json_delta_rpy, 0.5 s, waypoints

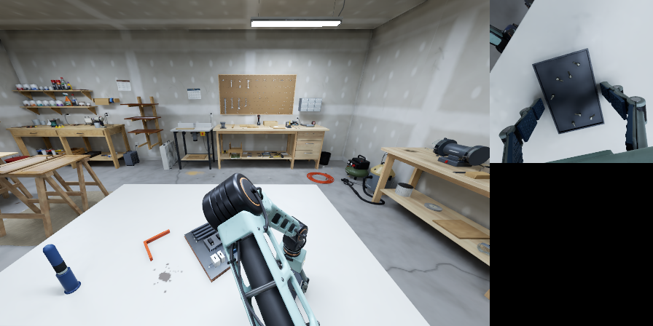R 455 -39 15, 0 0 -100, 58 81 0, 110. Base. Camera 13 135 721, 93 0 -37, 0 -100 0

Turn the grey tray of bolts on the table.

{"arm": {"position": {"x": -0.5, "y": 0.1, "z": -0.7}, "rotation": {"roll": 0.5, "pitch": 0.0, "yaw": 0.0}, "grip": 0.62}, "base": {"forward": 0.2, "left": 0.0, "turn_left": 0.0}}
